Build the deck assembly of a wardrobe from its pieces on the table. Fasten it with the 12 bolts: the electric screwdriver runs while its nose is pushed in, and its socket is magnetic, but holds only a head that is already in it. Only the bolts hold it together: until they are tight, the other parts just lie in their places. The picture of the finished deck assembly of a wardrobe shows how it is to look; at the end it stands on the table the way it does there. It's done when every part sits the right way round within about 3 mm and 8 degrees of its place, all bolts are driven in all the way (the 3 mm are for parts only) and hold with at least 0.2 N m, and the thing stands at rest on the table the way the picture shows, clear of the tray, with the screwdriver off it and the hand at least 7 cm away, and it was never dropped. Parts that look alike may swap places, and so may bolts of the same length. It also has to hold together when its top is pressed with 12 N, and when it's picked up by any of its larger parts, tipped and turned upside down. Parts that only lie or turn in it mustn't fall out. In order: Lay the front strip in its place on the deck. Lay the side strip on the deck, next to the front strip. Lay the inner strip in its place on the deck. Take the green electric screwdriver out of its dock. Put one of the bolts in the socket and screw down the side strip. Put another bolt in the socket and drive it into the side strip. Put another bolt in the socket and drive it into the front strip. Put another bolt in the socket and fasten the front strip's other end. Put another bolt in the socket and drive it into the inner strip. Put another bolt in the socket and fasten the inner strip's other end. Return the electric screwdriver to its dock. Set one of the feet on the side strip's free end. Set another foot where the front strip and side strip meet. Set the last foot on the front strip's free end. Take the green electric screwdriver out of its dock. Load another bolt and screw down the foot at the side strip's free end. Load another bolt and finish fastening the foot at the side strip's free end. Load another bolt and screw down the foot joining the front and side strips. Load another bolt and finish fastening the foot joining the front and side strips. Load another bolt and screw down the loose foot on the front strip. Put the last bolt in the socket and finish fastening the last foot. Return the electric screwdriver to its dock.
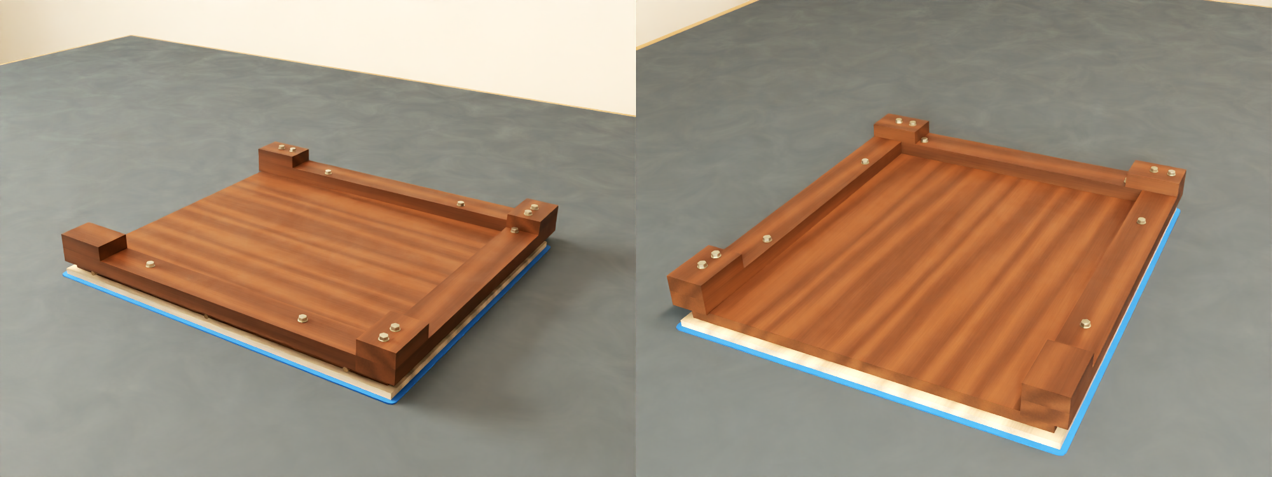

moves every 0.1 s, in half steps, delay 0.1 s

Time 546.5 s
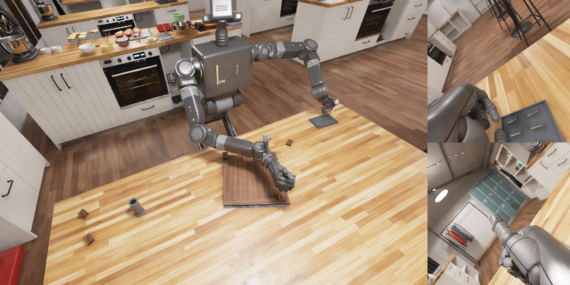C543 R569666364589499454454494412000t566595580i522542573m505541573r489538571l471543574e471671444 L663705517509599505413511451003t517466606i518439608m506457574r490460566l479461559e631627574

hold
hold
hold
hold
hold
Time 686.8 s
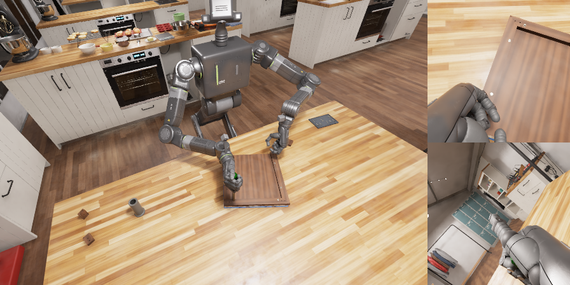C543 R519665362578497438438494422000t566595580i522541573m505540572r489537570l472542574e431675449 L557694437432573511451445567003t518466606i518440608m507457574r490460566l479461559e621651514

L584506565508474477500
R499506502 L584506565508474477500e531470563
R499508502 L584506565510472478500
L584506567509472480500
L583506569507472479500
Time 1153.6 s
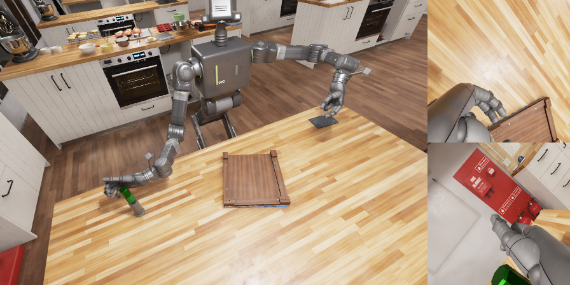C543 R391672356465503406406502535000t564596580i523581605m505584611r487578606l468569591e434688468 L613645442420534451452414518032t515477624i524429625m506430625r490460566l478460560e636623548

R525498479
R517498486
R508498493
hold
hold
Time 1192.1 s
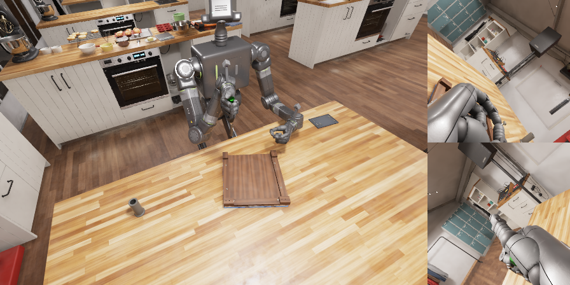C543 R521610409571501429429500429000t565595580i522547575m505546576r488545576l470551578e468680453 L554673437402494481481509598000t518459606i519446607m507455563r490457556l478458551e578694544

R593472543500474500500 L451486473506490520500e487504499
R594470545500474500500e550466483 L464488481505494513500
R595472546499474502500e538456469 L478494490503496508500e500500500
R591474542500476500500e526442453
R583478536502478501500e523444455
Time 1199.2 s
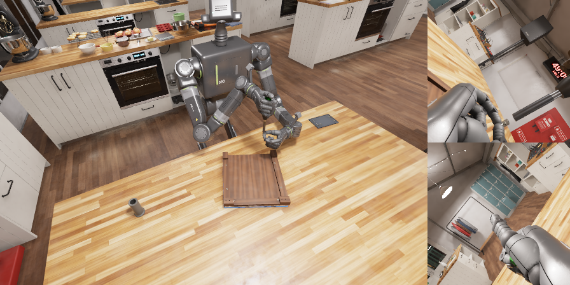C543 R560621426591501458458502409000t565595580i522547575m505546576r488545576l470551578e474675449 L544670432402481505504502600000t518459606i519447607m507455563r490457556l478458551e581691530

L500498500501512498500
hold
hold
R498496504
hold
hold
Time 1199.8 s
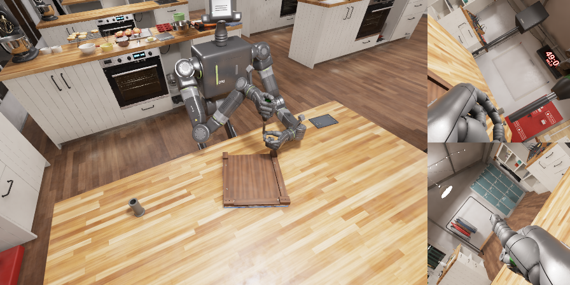C543 R559623426591502458458502409000t565595580i522547575m505546576r488545576l470551578e473675449 L545670432403482514514501599000t518459606i519447607m507455563r490457556l478458551e583689526

hold
hold
hold
hold
hold
hold
hold
hold
hold
hold
hold
hold
hold
hold
hold
hold
hold
hold
hold
hold
Lt501494496
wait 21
R499498502
R499502502
R501506503
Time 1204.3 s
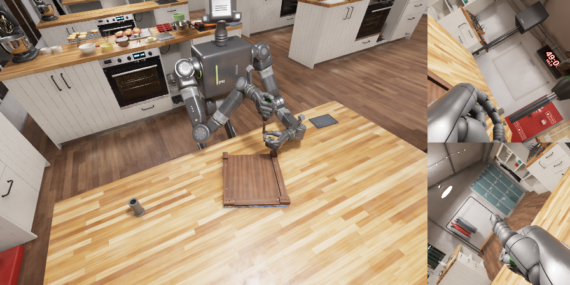C543 R560623426591502458458502409000t565595580i522547575m505546576r488545576l470551578e473675449 L545670432403482514514501599000t518459606i519447607m507455563r490457556l478458551e583689526

hold
hold
R499498502
R499500502
R499502502
R497502501
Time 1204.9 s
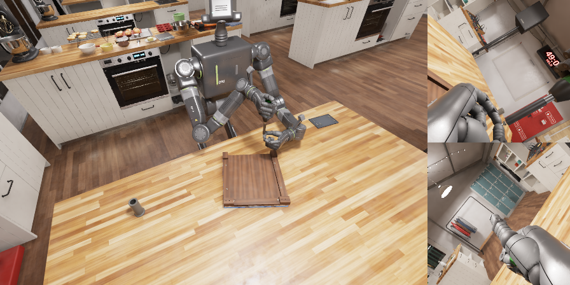C543 R560624426591502458458502409000t565595580i522547575m505546576r488545576l470551578e473676449 L545670432403482514514501599000t518459606i519447607m507455563r490457556l478458551e583689526

R497504501
hold
R497504501
hold
hold
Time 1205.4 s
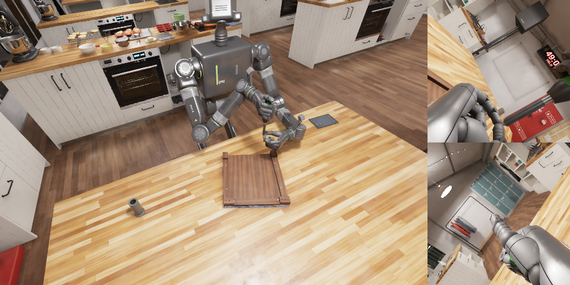C543 R560625426591502458458502409000t565595580i522547575m505546576r488545576l470551578e472676450 L545670432403482514514501599000t518459606i519446607m507455563r490457556l478458551e583689526

hold
hold
R499498502
hold
hold
Re521544565
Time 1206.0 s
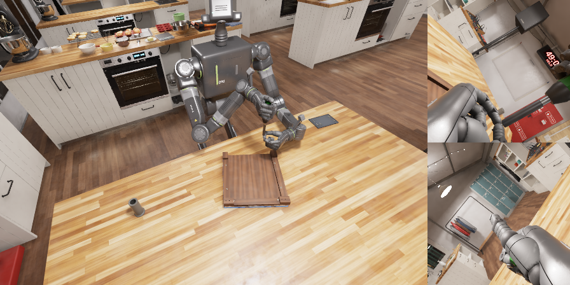C543 R560625426591502458458502409000t565595580i522547575m505546576r488545576l470551578e472676450 L545670432403482514514501599000t518459606i519447607m507455563r490457556l478458551e583689526

hold
hold
hold
hold
hold
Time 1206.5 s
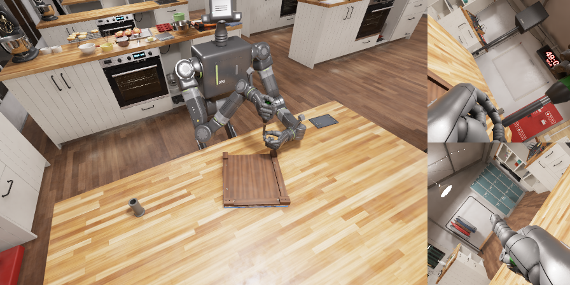C543 R560625426591502458458502409000t565595580i522547575m505546576r488545576l470551578e475682458 L545670432403482514514501599000t518459606i519447607m507455563r490457556l478458551e583689526

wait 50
Li501505497
hold
hold
hold
hold
hold
hold
hold
hold
hold
hold
hold
hold
hold
hold
hold
hold
hold
hold
hold
hold
hold
hold
hold
hold
hold
hold
hold
hold
Lt501497498i501503499
Lt500499500i500501500
R497498501 Lt500501500i500499500
Lt500502500i499498500
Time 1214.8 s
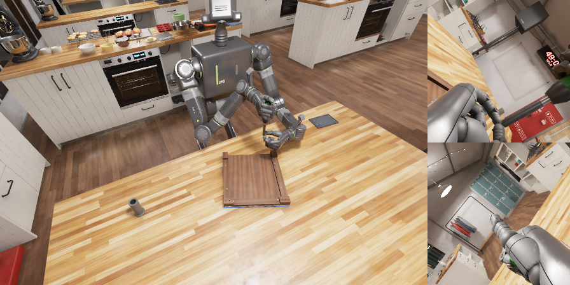C543 R560626426591502458458502409000t565595580i522547575m505546576r488545576l470551578e475682458 L545670432403482514514501599000t518459606i519446608m506455563r490457556l478458551e583689526

Rm500500497 Lt500503500i499497500
Lt500504500i499496500
Lt500507500i499494500m500501504r500502503l500501503
Lm500502507r500503504
Rr500499498 Lm500501509r500502507l501502506
Lt500501501
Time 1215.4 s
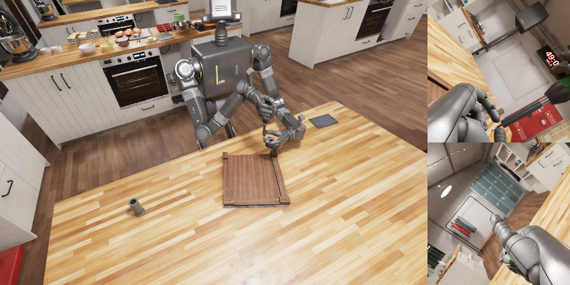C543 R560626426591502458458502409000t565595580i522547575m505546576r488545576l470551578e475682458 L545670432403482514514501599003t518466606i518440608m506457566r490459558l478459553e583689526

Ri501500497 L499500502m500500502r500501503l500500503
Rr500499497 L502500501m500500502r500500502l500500502
R499494502 L509502500m500500502r500500502l500500502
R499492502i500500497 L523504497r500500503
R501490503502498501500m500500497 L534508498501500494500m500499502
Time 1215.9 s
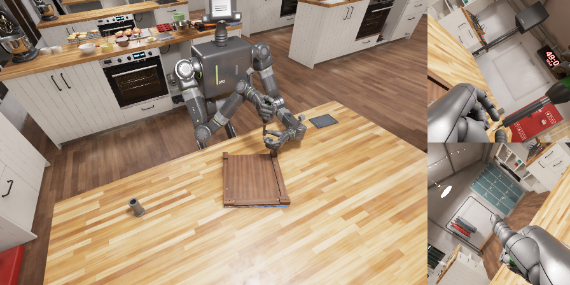C543 R560626426591502458458502409000t565595580i522547575m505546576r488544575l470551578e475682458 L545671432403482514514501599004t518467607i518439608m507457573r490460564l479461558e584689526

R502490505502496501500 L544512500502498486500l500500501
R508498510500492500500 L542516504505496476500
R517516516500484500500 L541520508506494468500
R529540522499476502500 L537522510507492461500
R538558528499470502500 L534522511508492459500
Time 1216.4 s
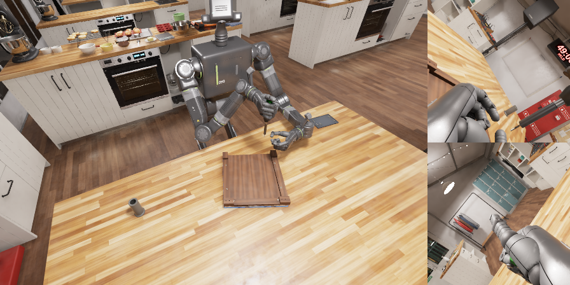C543 R562626427593502463463502407000t565595580i522547575m505546575r488544575l470551578e474682458 L555675432401495512512497599005t518467607i518439608m507456574r490460566l479461560e591686527

R545572532500466500500 L533524509508492458500
R549578533502462501500 L533524509508494458500
R548578531502464501500 L534524507508494458500
R541574530500466500500 L533524509508492458500
R532568526500472500500 L533526511508492458500
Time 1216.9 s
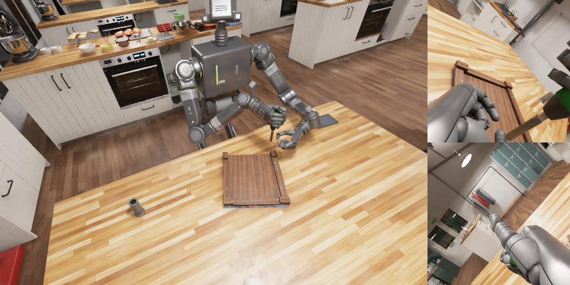C543 R574642435599502489489502401000t565595580i522547575m505546575r488544575l470551578e464685459 L564682434404528506503488599005t518467607i518439608m507456574r490460566l479461560e602680531

R519558515499482502500 L532526512508492459500
R511544509499490502500i500500497 L531524510508494459500
R503530503 L531526510507494457500
R499514502 L531524510507494457500
R497504501 L529524509508492459500
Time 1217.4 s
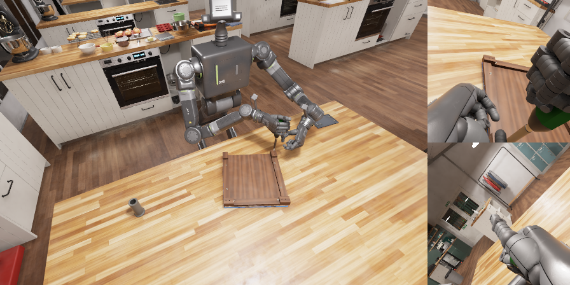C543 R579656439600502503503502400000t565595580i522547575m505546575r488544575l470551578e459687461 L572690436419558504492482598005t518467607i518439608m507456574r490460566l479461560e610674535

L524520509507494466500
L517516506505496476500
L509510504503498484500
hold
hold
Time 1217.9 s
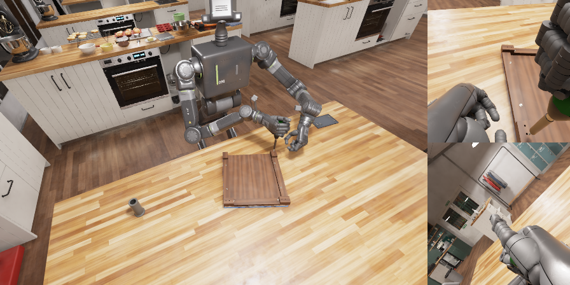C543 R579657440600502503503502400000t565595580i522547575m505546575r488544575l470551578e459687462 L579695438435576503483481597005t518467607i518439608m507456574r490460566l479461560e614671536

hold
hold
hold
hold
hold
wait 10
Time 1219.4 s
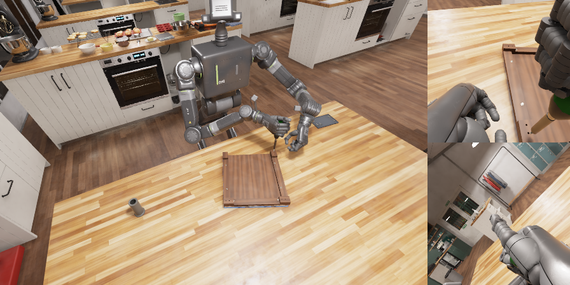C543 R579657440600502503503502400000t565595580i522547575m505546575r488544575l470551578e459687461 L579696438436577504483481597005t518467607i518439608m507456574r490460566l479461560e614671536

hold
hold
hold
hold
hold
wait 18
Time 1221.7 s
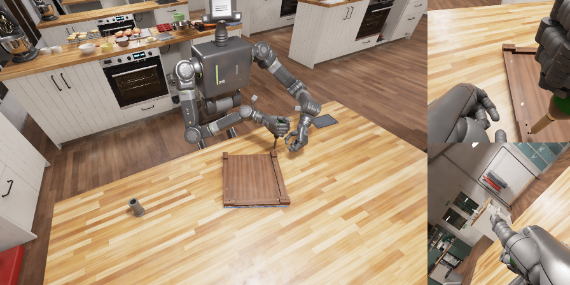C543 R579657439600502503503502400000t565595580i522547575m505546575r488544575l470551578e459687461 L579696438436577504483481597005t518467607i518439608m507456574r490460566l479461560e614671536

hold
hold
hold
hold
hold
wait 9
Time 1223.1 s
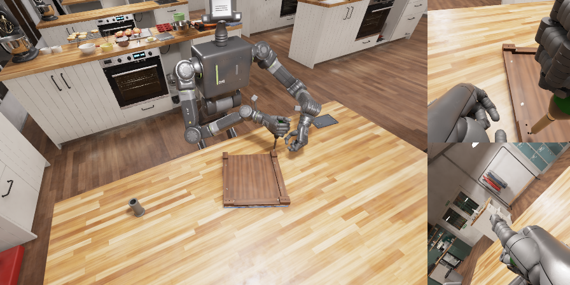C543 R579657439600502503503502400000t565595580i522547575m505546575r488544575l470551578e459687461 L579696438436577504483481597005t518467607i518439608m507456574r490460566l479461560e614671536

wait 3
R498496499
R501498498
R503498497
R501500498
R498502499
R494504499
R494504499
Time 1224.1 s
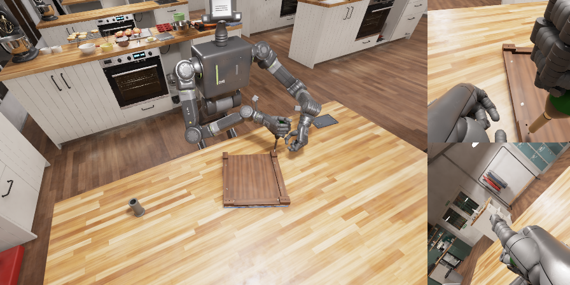C543 R580657439600502503503502400000t565595580i522547575m505546575r488544575l470551578e460687461 L579696438436577504483481597005t518467607i518439608m507456574r490460566l479461560e614671536

R494504499
R496504500
R496504500
R496504500
R497506501
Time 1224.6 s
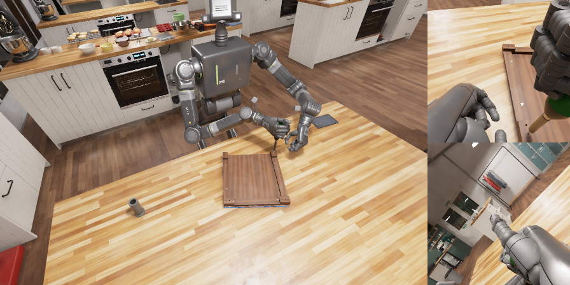C543 R580659439600502503503502400000t565595580i522547575m505546575r488544575l470551578e459687462 L579696438436577504483481597005t518467607i518439608m507456574r490460566l479461560e614671536

R497506501
R497508501
R497508501
R498510499
R497508501
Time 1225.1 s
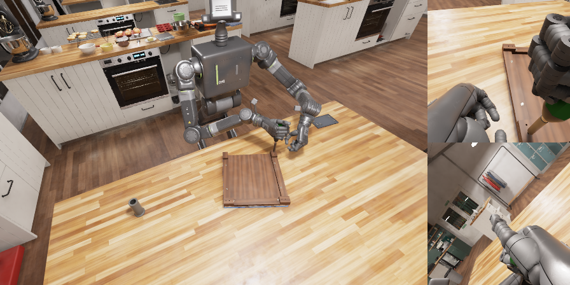C543 R579661439600502503503502400000t565595580i522547575m505546575r488544575l470551578e458688463 L579696438436577504483481597005t518467607i518439608m507456574r490460566l479461560e614671536

R497508501
R497496501
R498496499l500499499
hold
hold
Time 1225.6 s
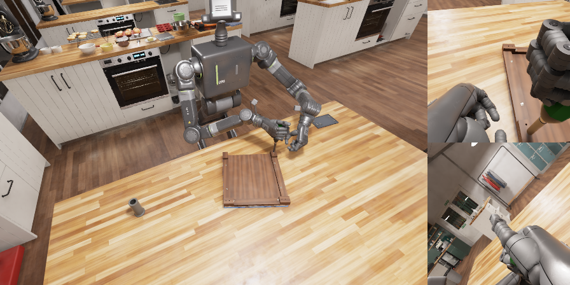C543 R580662439600502503503502400000t565595580i522547575m505546575r488544575l470551578e458688463 L579696438436577504483481597005t518467607i518439608m507456574r490460566l479461560e614671536

Rm500500497
hold
hold
hold
hold
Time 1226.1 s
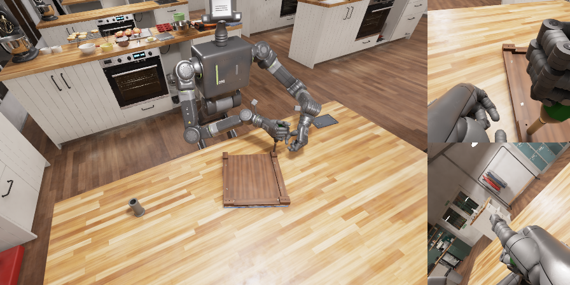C543 R580662439600502503503502400000t565595580i522546575m505546575r488544575l470550577e458688463 L579696438436577504483481597005t518467607i518439608m507456574r490460566l479461560e614671536

hold
hold
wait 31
R497498501 L502498505498502499500t500498499i500501499
R497502501 L509500515497508497500t501496498i501504498m500500498r500500498l500500498
R497504501 L522500530494516495500t501494497i501506498m500500497r500500497l501500497
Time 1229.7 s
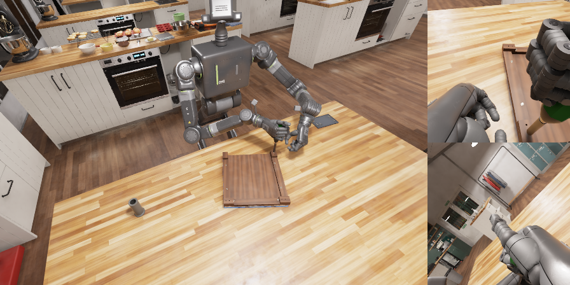C543 R580662439600502503503502400000t565595580i522546575m505546575r488544575l470550577e458688463 L579696438436577504483481597005t518467607i518439607m507456574r490460566l479461560e614671536

R497506501 L535500543489524491500t501494497i501506498m500500497
R498508499 L549502556485530489500m500500497r500500497l501499497
R498508499 L553506562486536487500t499504502i499496502m500500502r500500502l500500502
L553506562486536487500l500500502
R496508498 L552506564484538486500m500500502r500500502l500501503
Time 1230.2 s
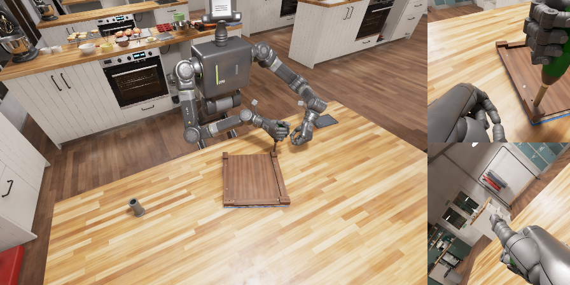C543 R580662439600502503503501400000t565595580i522546575m505546575r488544575l470550577e458688463 L588697449443582508501491600000t518461604i519444605m507456571r490460563l479460556e619667545

L553506566484538486500m499500502r500500501
L555508567484538486500
L558506566486538487500
L556506565486538487500
L556504565486536487500
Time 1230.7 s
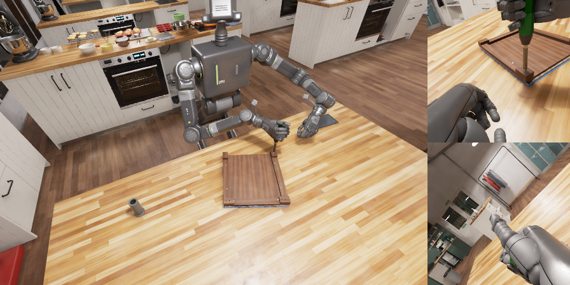C543 R580663439600503504503501400000t566595580i522546575m505546575r488544575l470550577e458688463 L602699465457589513531502595003t517466606i518440608m506457574r490460566l479461559e622661556

L553502566484536486500
L554502564484536486500
L556504565484538486500
R496508498 L556508565486538487500
L555508567486538487500
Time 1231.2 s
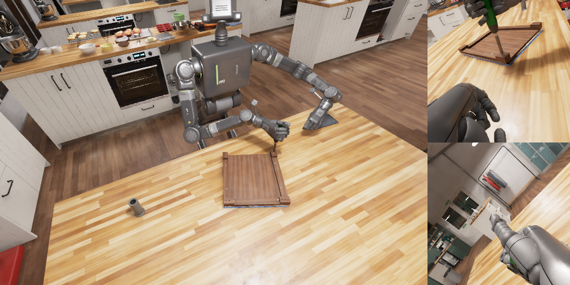C543 R580663439600503504504501400000t565595580i522546575m505546575r488544575l470550577e458688463 L617701480471595512558508581003t517466606i518440608m506457574r490460566l479461559e624655565

L553508566486538487500
L554506564486538487500
L552504564486538487500
L554504564484536486500
L554506564486536487500
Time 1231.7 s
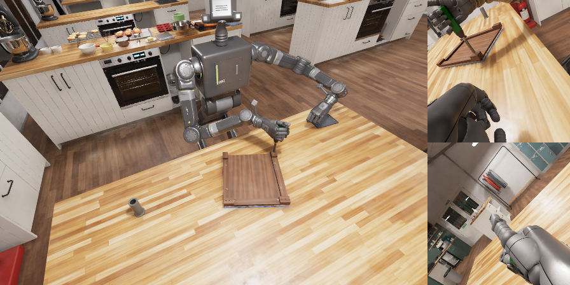C543 R580663439600503504504501400000t566595580i522546575m505546575r488544575l470550577e457688464 L631703496484598506581510558003t517466606i518440608m506457574r490460566l479461559e626649570

L553506562486534487500
L545506551490530489500
R496508498 L531504538493522492500
L516502523495512496500
hold
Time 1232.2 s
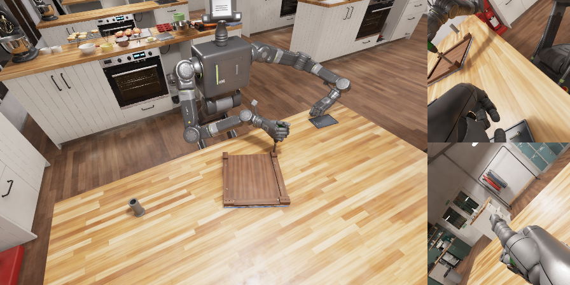C543 R580663439600502504504501400000t565595580i522546575m505546575r488544575l470550577e457688464 L643705509494600498594507534003t517466606i518440608m506457574r490460566l479461559e626644575

R499508497
hold
hold
R496508498
hold
